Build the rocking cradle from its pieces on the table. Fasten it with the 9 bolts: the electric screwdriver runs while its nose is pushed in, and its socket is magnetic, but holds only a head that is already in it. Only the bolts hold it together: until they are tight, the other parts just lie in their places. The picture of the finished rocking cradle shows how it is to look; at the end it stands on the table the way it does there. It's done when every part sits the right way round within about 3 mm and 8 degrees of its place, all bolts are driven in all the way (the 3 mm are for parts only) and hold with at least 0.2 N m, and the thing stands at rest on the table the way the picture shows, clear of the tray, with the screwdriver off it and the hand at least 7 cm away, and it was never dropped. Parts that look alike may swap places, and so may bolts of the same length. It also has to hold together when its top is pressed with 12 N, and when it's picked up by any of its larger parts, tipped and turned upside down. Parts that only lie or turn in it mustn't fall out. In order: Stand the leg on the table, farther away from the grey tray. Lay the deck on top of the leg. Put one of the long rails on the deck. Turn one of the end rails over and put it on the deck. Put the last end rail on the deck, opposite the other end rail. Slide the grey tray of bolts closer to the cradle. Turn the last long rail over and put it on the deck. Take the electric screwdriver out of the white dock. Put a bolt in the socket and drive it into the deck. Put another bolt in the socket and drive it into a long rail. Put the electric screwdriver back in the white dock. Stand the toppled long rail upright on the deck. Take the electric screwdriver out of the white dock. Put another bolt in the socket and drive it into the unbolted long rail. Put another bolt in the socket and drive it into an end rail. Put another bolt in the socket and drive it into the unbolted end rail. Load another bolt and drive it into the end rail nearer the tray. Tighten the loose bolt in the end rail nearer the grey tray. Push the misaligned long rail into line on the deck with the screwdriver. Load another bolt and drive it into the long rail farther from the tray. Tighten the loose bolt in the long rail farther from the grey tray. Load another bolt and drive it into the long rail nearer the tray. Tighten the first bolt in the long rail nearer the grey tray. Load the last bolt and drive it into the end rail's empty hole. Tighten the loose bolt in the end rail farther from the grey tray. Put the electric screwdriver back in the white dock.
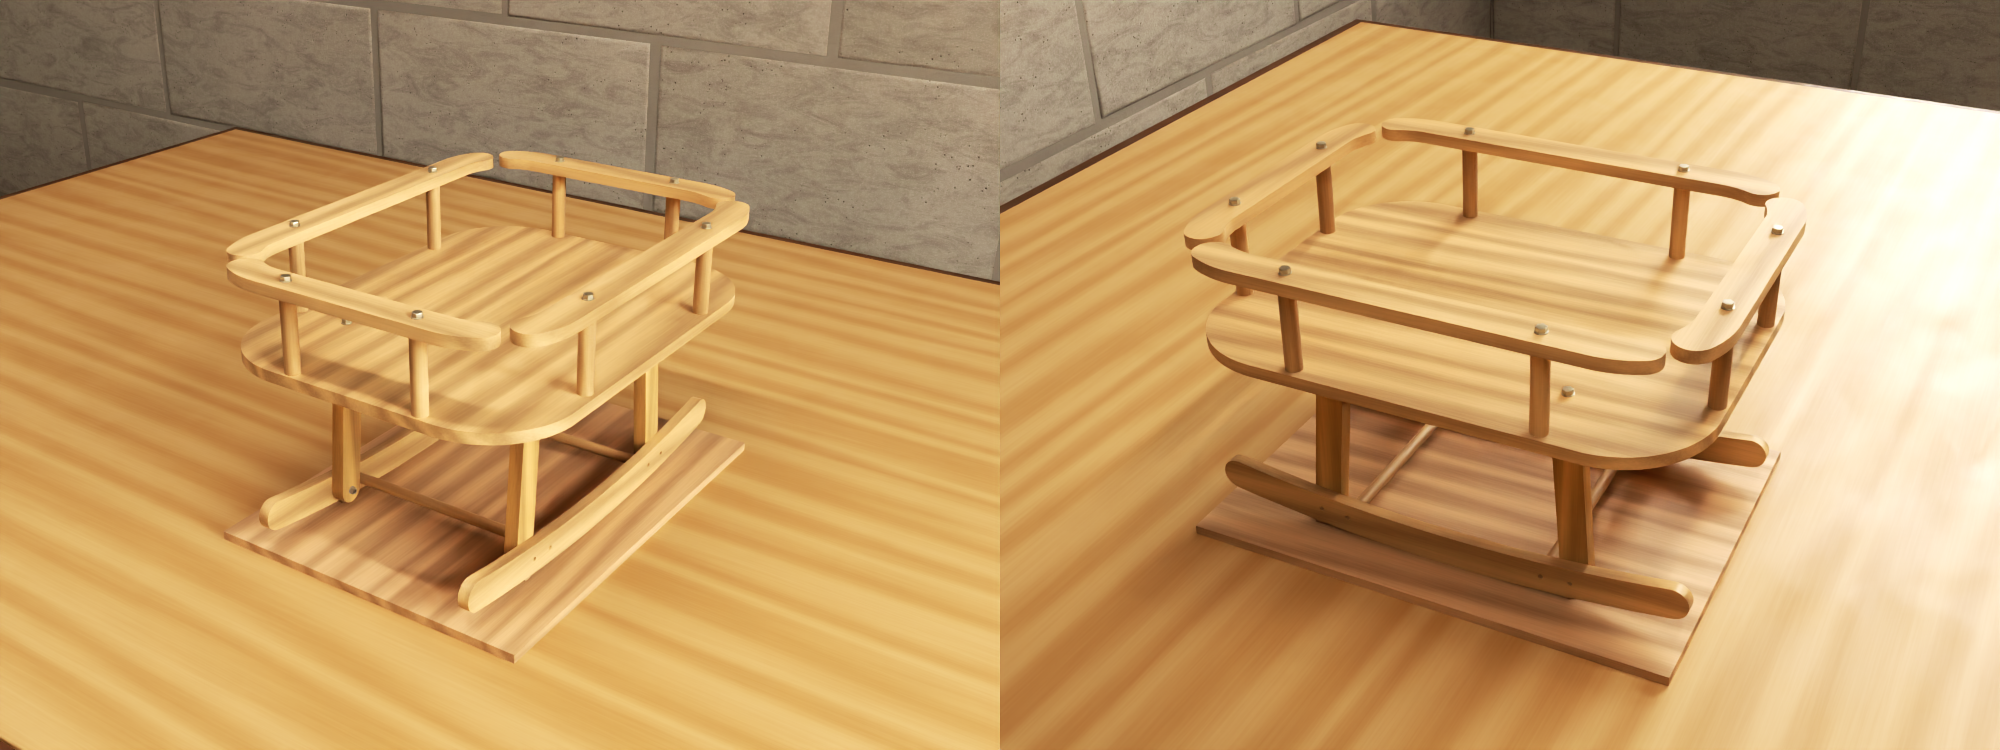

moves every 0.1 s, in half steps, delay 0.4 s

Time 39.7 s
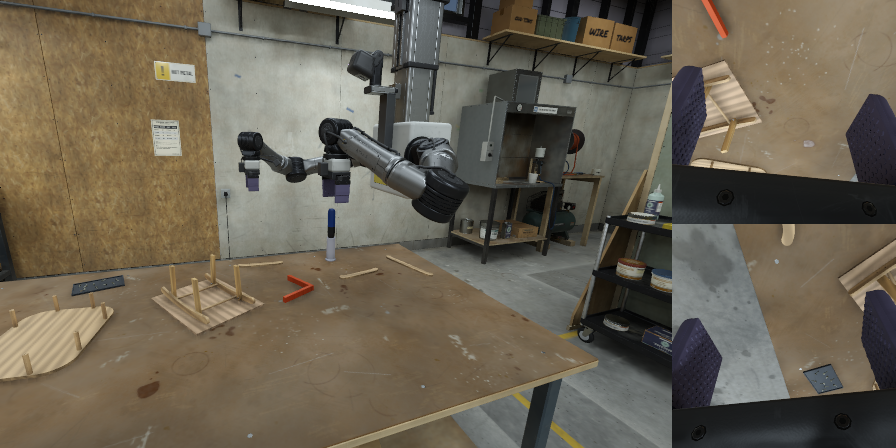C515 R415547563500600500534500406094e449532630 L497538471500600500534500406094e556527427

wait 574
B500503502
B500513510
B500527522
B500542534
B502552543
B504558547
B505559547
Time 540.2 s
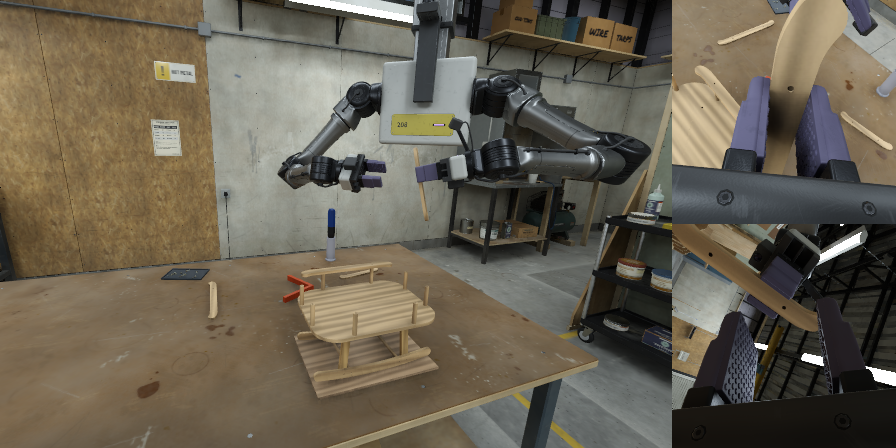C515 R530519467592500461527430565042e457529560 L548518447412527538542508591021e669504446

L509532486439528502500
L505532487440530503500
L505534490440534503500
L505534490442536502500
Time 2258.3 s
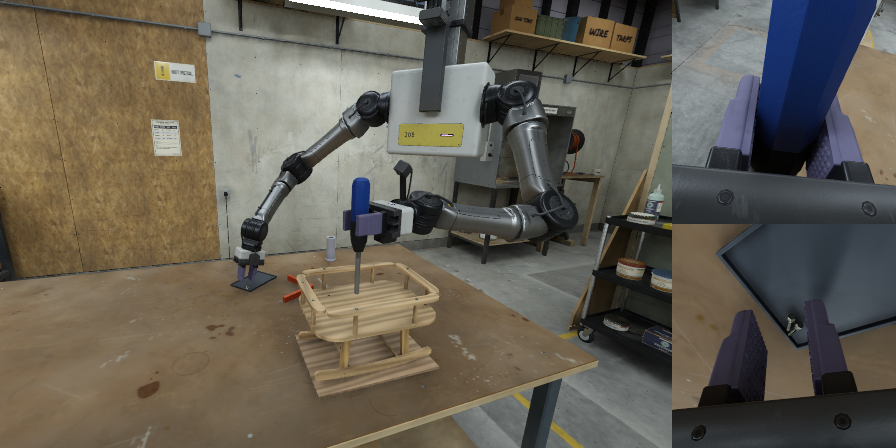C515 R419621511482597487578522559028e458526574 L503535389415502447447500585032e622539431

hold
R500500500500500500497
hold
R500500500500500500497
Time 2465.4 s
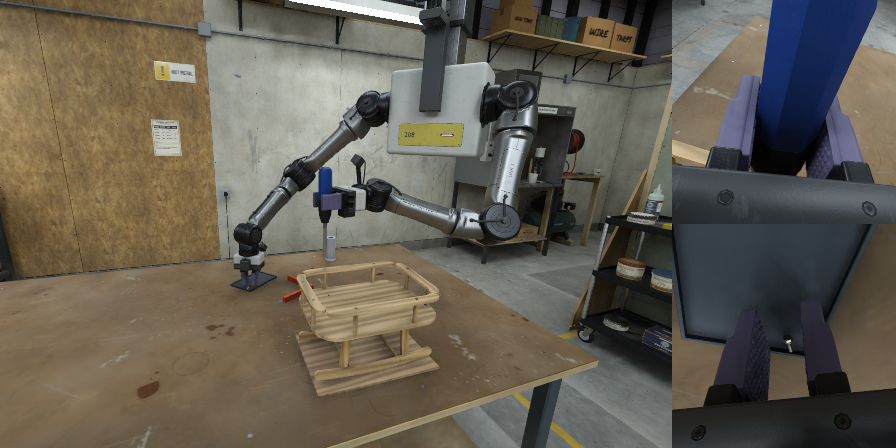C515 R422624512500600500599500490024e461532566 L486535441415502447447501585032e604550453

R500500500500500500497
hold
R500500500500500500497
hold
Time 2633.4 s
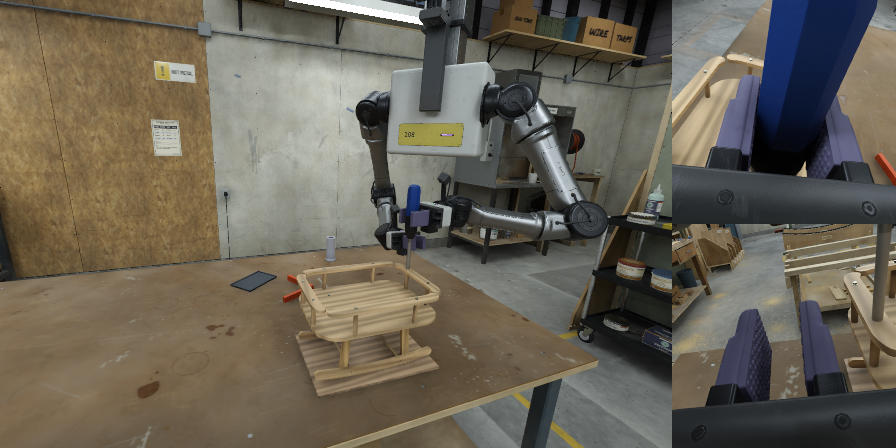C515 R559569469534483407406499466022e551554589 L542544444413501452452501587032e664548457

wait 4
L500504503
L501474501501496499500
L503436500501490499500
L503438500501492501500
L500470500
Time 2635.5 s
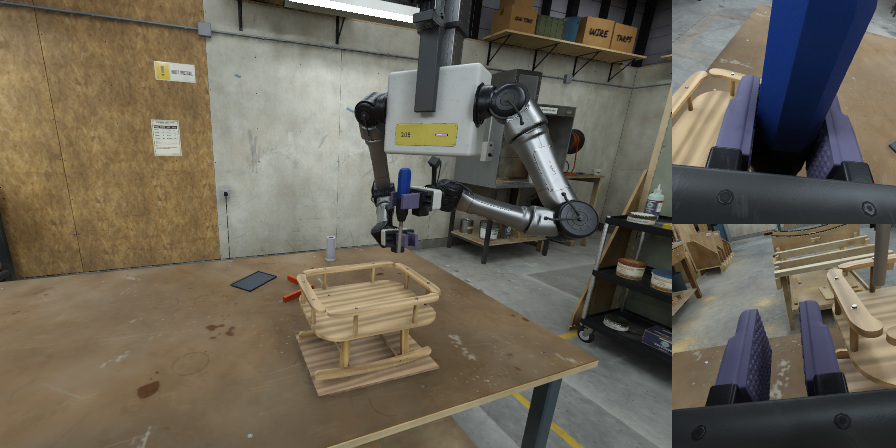C515 R553569476528483405404499472022e552554596 L535535453412502453453500588032e655548456

B475445424
B477442422
B480440421
B484440422
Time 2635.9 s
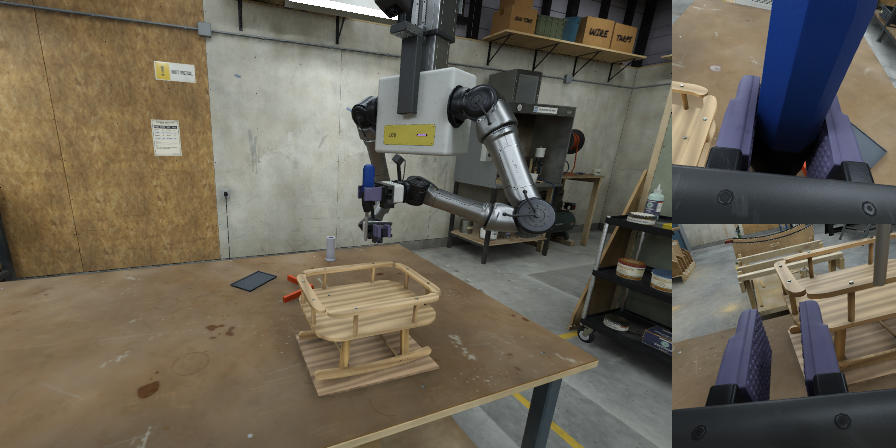C515 R535569502510483402401499490022e556554618 L513535482405502470470500595032e634548463

B488442425
B492445430
B496451436
B499457444
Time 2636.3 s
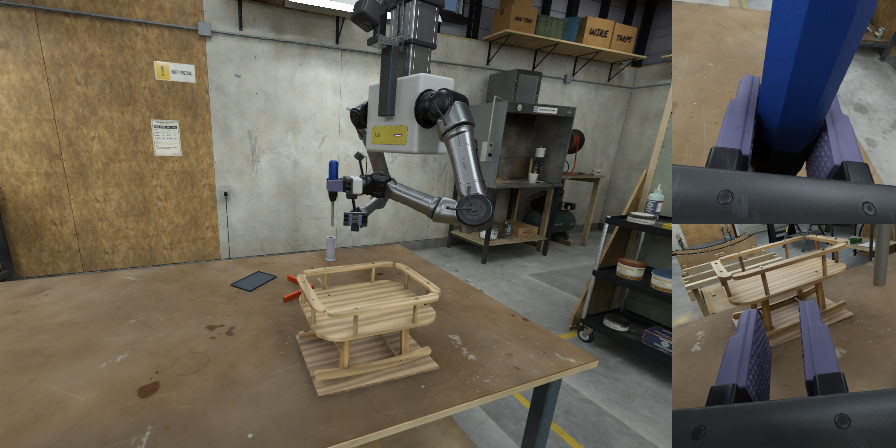C515 R516569534490483402401499510022e561554646 L490535519401502490490500599032e602548477

B501465453
B501472463
B501481474
B502490485
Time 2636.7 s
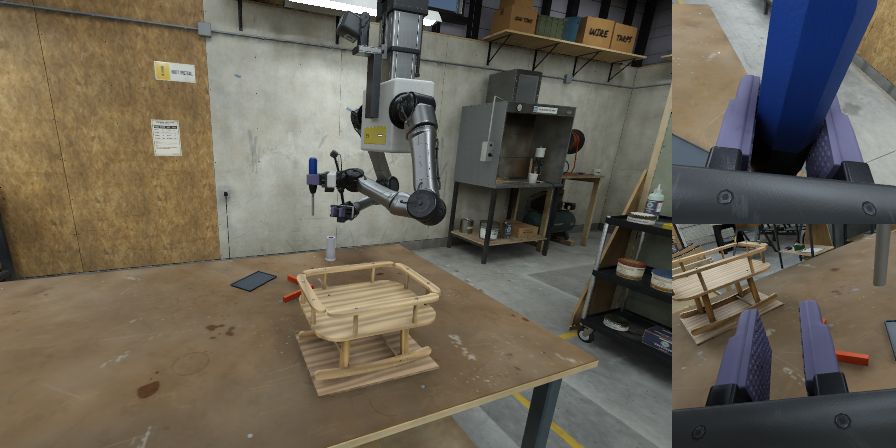C515 R499569569469483406405499531022e567554669 L470535560401502511511500599032e570548495

hold
hold
hold
hold
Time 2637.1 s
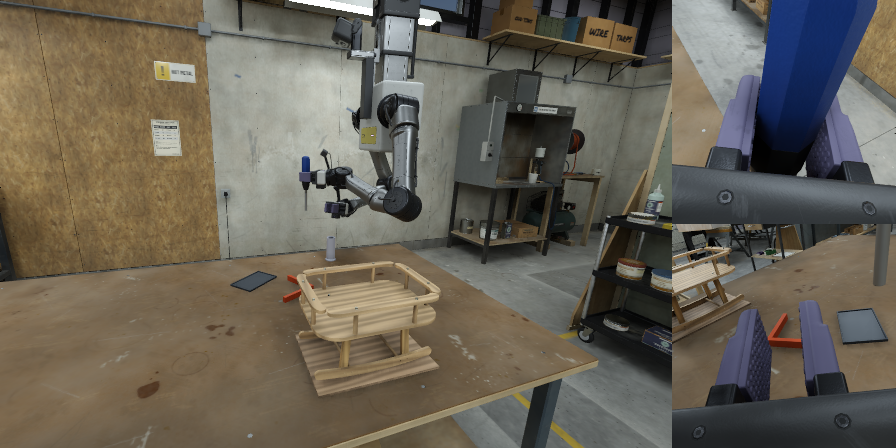C515 R491569589458483411409499542022e570554679 L461535584403502523523500597032e553548506

hold
hold
hold
hold
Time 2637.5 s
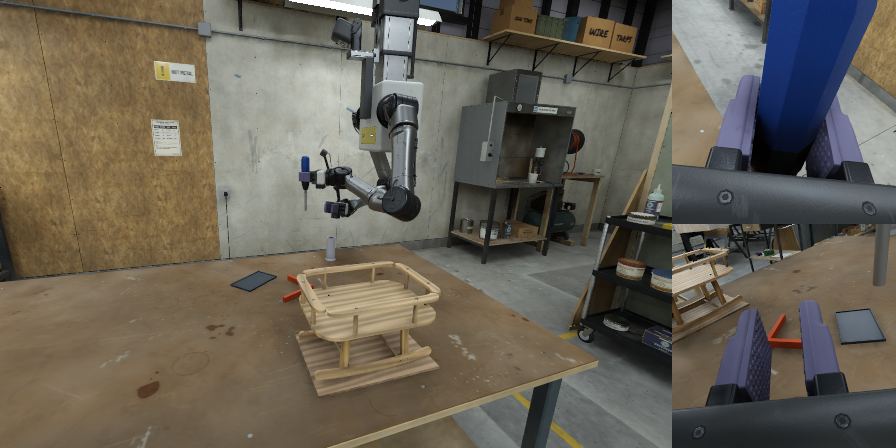C515 R491569588458483411410499543022e571554679 L461535583403502524524500597032e552548506

hold
hold
hold
hold
hold
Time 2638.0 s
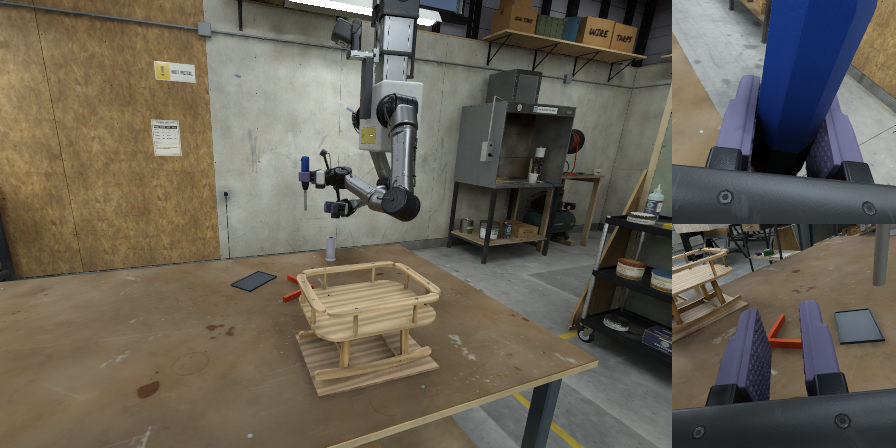C515 R490569589458483411410499543022e571554679 L461535584403502524524500597032e552548507

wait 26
R499500501500500500538 L499498499
R501500516506500497500 L504496483500502500500
R500498535513498496500 L510492464500506500500
R495490556520496495500 L518492440500510500500
R484480569527496494500 L522492420500512500500
R479476566524496494500 L523492422500514500500
R478476556519496497500e403476625 L522494436500514500500
R480476549516496496500e437476582 L524496443500512500500
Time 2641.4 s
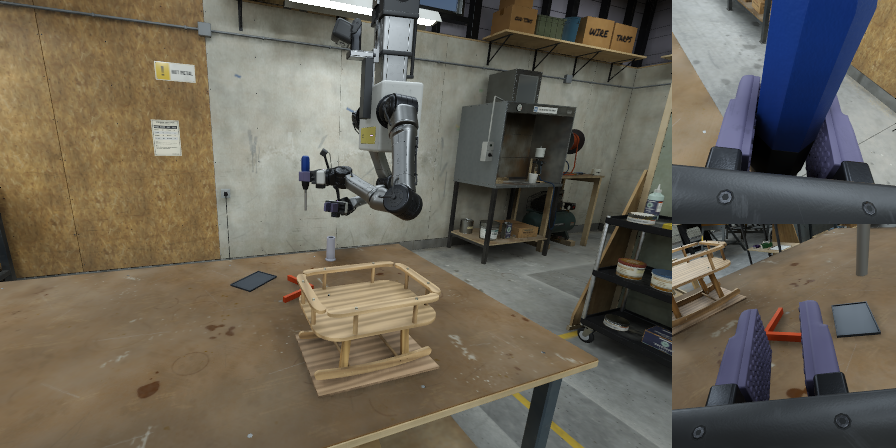C515 R491569592458488410409499542024e570554685 L462534580403502526526500597032e553545502

R480478543513498496500 L522500450500512500500
R484482533512498495500 L521504461499512501500
R485486528510498496500 L520506468499512501500
R483486529510500499500 L518504472501514501500
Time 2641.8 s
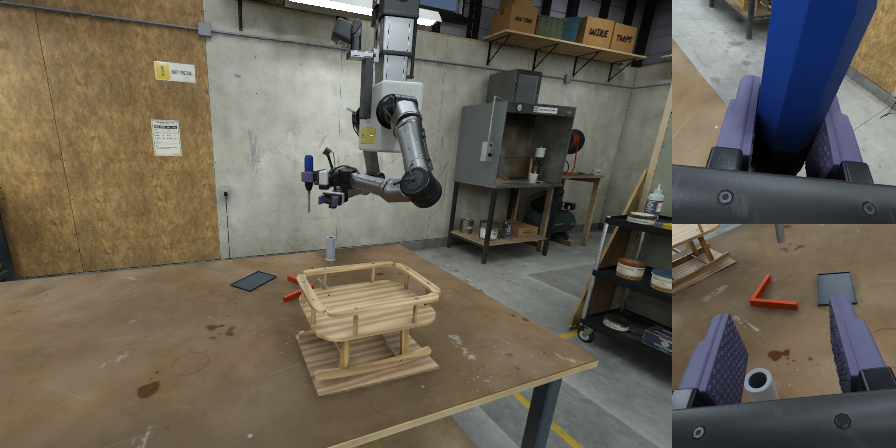C515 R487564606461505408408495539060e553550714 L467533564406502535535500594032e563529486

R485486530510500499500 L518504472501514501500e548488505
R486486529509498498500 L519508474500512500500e540486502
R485488525509498498500 L519512480499512499500
R483486523509498498500 L522516488499516499500e487448466
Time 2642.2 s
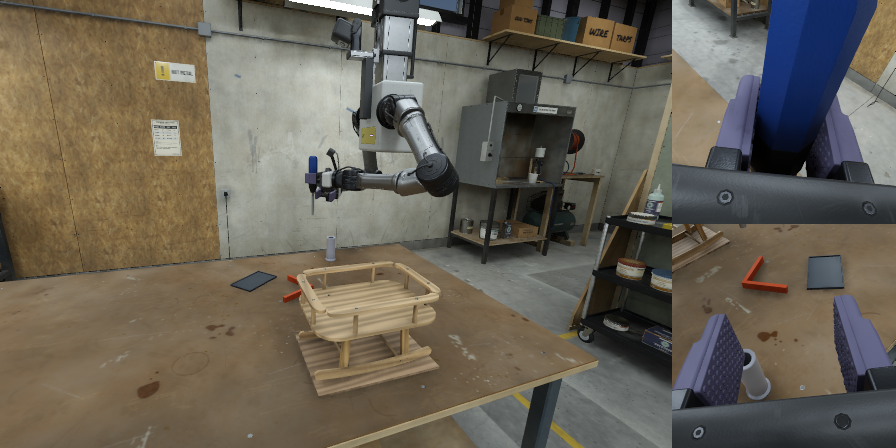C515 R483560614463515408407494537060e552548719 L472533555410502544544500590032e572520480

R485486522509498498500 L524514494500518500500
R485486522507498499500 L526516495501518501500
R483488523507498499500 L526516495501518501500
R483486523507498499500 L527516494500518500500
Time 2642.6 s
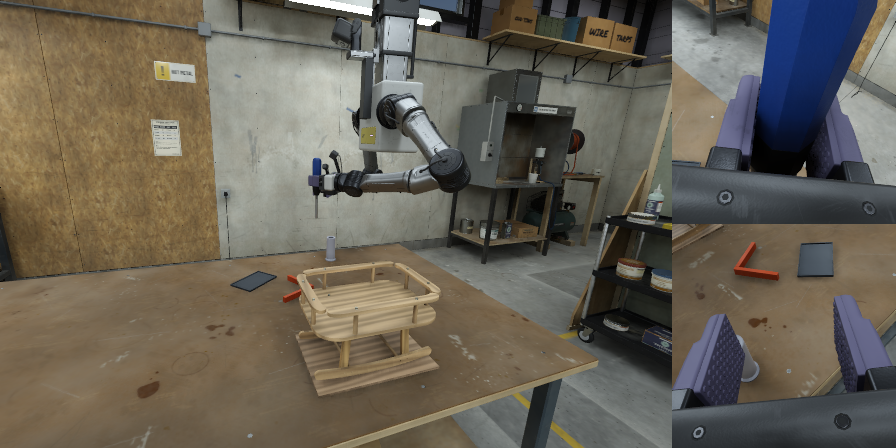C515 R480557620464522409407493535060e553546721 L476535550415502552552500585032e580516479

R479480533511498498500 L535526509499526499500
R467470552519496494500 L547546536499540499500
R456462568524494494500 L547558563500546500500
R447460573524494494500 L539556584500542500500e443544512
